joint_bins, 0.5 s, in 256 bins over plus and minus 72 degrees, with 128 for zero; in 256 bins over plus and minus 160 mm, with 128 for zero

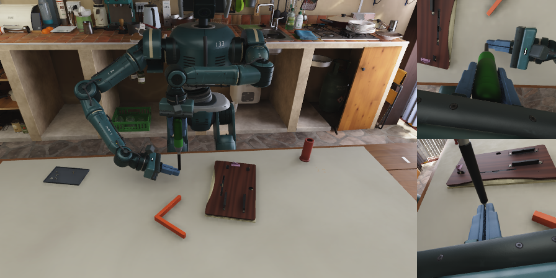R joints 55 54 -92 86 -25 46 -112, 422 -134 824, 1 92 -40, 100 0 1, 2. L joints 92 -7 -86 74 -90 94 70, 422 -120 1009, 0 0 -100, -20 -98 0, 33. Torso joints 412. Base. Camera 1277 -111 1543, -83 10 -55, 10 99 2

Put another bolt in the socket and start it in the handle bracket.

128 128 128 128 128 128 128 1 128 128 128 128 128 128 164 0 128 128 128 128
